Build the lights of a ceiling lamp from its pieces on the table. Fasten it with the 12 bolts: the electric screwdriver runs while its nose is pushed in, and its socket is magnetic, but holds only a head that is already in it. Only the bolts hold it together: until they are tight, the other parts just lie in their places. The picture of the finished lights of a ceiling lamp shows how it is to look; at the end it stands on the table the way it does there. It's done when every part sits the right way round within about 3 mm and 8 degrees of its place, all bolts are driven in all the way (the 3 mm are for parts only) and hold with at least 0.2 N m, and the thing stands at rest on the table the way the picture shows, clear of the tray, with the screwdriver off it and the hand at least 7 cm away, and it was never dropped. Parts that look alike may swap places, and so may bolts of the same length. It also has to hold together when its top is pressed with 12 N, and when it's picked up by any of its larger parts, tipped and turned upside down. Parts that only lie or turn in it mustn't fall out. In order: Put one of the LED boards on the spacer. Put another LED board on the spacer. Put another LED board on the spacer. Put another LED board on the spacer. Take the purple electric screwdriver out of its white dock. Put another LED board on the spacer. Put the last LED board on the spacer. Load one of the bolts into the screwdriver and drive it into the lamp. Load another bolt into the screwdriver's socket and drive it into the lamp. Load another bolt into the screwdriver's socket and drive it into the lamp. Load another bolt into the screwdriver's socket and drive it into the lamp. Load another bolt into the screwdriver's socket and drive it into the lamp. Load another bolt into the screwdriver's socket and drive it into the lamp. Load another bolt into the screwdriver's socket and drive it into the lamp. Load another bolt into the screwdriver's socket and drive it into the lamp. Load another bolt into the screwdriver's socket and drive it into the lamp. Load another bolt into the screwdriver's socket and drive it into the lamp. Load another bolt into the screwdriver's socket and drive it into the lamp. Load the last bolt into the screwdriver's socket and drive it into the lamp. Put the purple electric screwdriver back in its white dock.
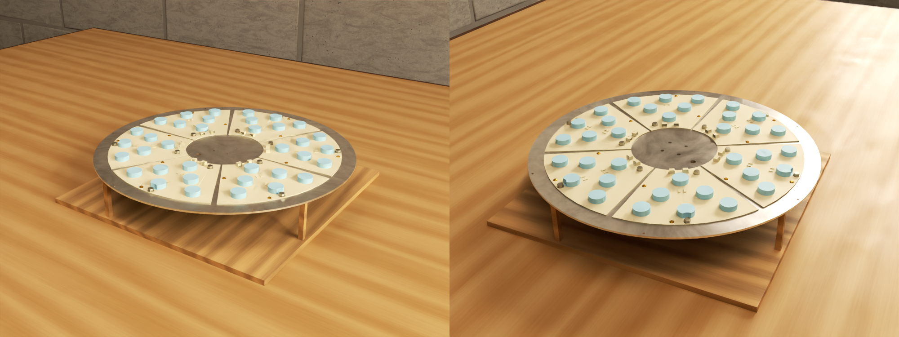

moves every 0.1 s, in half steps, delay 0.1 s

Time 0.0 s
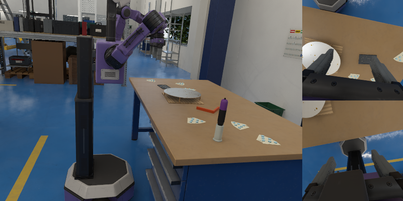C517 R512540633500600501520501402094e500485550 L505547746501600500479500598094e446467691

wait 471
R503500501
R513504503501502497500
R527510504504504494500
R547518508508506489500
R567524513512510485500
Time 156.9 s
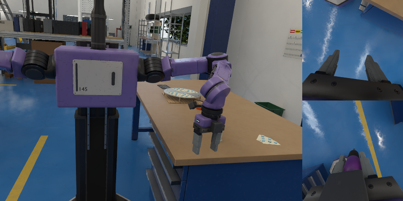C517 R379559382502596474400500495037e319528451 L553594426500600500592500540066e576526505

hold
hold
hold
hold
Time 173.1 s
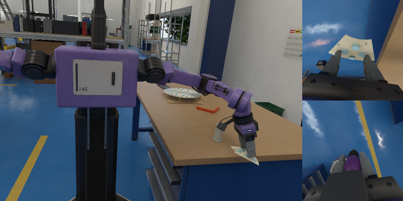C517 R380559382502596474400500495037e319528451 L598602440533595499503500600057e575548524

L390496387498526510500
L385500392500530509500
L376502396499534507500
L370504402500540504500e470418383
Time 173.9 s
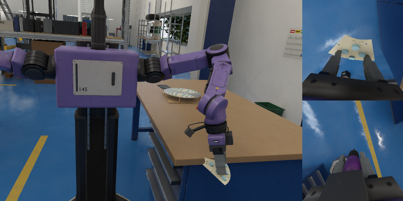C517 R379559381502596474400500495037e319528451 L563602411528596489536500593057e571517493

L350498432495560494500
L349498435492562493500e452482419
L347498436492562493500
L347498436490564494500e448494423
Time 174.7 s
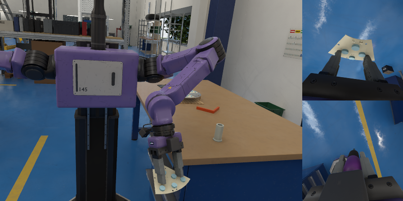C517 R379559381502596474400500495037e319528451 L519601391521592467584500554057e556511467

L341498441487564497500
L342500440487564497500e435522434
L341502441488562499500
L339502442487562500500e432534440
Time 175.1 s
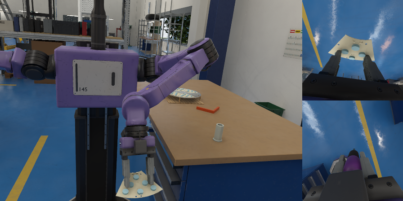C517 R379559381502596474400500495037e319528451 L493601381509589456598500521057e544513454

L337498443487564502500
L338496445486564503500e432540449
L339492442486564503500
L342490443486562503500e428546455
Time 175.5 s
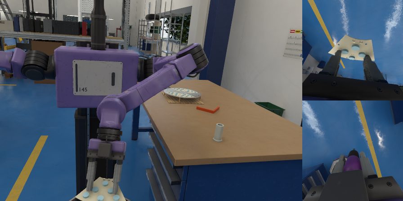C517 R379559381502596474400500495037e319528451 L469601372494586450599501489057e533518446

L350492446487560504500
L362496453488554504500
L387498463489544505500
L417498472491534504500e457538481
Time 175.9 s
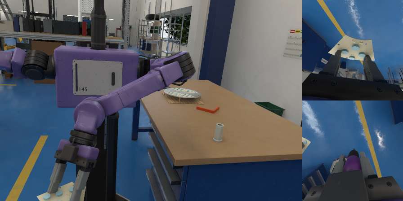C517 R379559381502597474400500495037e319528451 L447601365478583450592501461057e522525440

L449498483
L475498490
hold
hold
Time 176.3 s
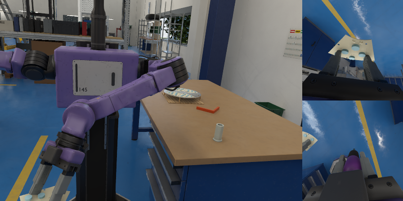C517 R379559381502597474400500495037e319528451 L441600362472582450588501453057e519528439

hold
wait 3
B497500500
B491500500
L499498503 B484500500
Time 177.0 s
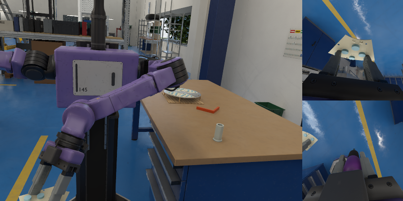C517 R379559382502597474400500495037e319528452 L441600362472582450588501453057e519528439

B476500500
B469500500
B462500500
B456500500
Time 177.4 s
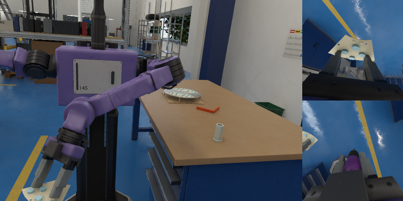C517 R377559390502597474400500495037e317528460 L439601371472582450588501453057e517528448

B450500500
B444500499
B439500499
B435500500
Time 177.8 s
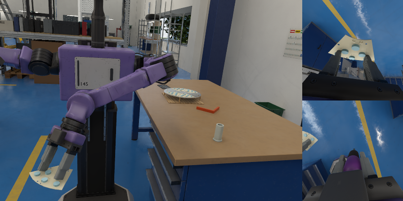C517 R373559409502597474400500495037e312528479 L434601390472582450588501453057e513528466

B431500500
B427500500
B424500499
B423500500
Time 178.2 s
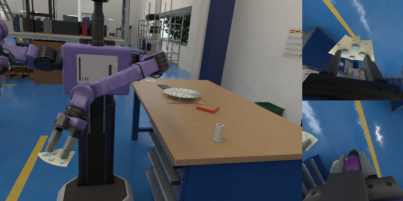C517 R366559439502597474400500495037e304528513 L427600420472582450588501453057e504528500

B422500500
B421500500
B421500500
B422500499
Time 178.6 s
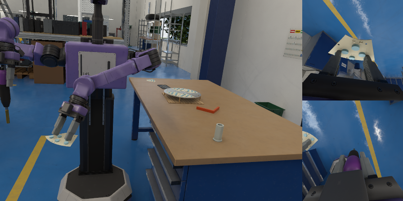C517 R358559470502597474400500495037e297528544 L419600451472582450588501453057e497528531

B424500499
B426500499
B429500500
B432500500
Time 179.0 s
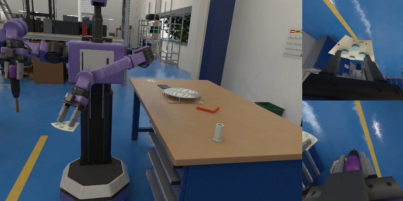C517 R352559496502596474400500495037e292528566 L413600477472582450588501452057e492528553

B437500500
B442500500
B447500500
B452500500
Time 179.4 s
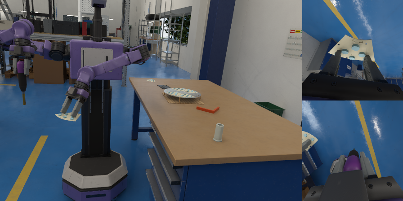C517 R345559524502596474400500495037e284528596 L406600505472582449588501452057e485528583

B459500500
B466500500
B473500500
B480500500
